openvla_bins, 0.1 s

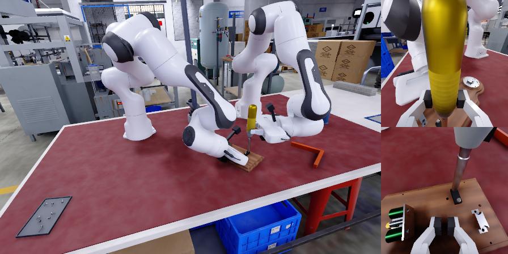R 199 114 849, 73 30 61, 51 35 -78, 8. L 259 7 815, -100 5 1, -1 -43 90, 34. Camera 519, -6 -90 -44

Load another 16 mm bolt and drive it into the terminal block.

128 128 128 128 128 128 29 128 128 128 128 128 128 0
